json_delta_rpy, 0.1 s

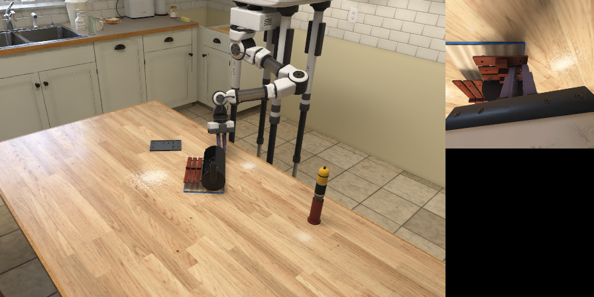R 583 246 62, 16 29 -94, -88 47 0, 11. Base. Camera 1571 1298 891, -60 -63 -50, -74 67 4

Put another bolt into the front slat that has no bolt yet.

{"arm": {"position": {"x": 0.0, "y": 0.0, "z": 2.0}}}
